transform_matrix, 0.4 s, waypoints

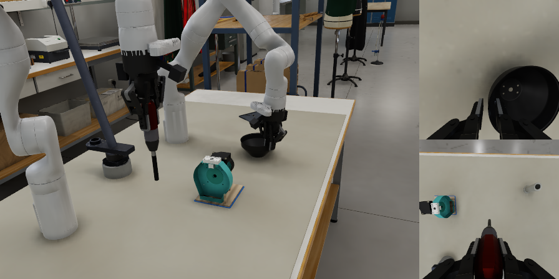R 377 -285 351, 0 1 -100, 2 -100 -1, 30. L 484 267 70, -12 7 -99, -85 51 14, 20. Camera 821 -890 605, -41 82 -39, 90 42 -6
right matrix: 1.000 0.024 -0.001 0.377 0.024 -1.000 0.007 -0.285 -0.001 -0.007 -1.000 0.351; gripper: 0.030
left matrix: -0.515 -0.848 -0.122 0.484 -0.857 0.510 0.070 0.267 0.002 0.141 -0.990 0.070; gripper: 0.020

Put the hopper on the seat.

right matrix: 1.000 0.027 -0.003 0.377 0.027 -1.000 0.008 -0.285 -0.003 -0.008 -1.000 0.351; gripper: 0.000
left matrix: -0.514 -0.849 -0.120 0.484 -0.858 0.509 0.071 0.267 0.001 0.139 -0.990 0.071; gripper: 0.000
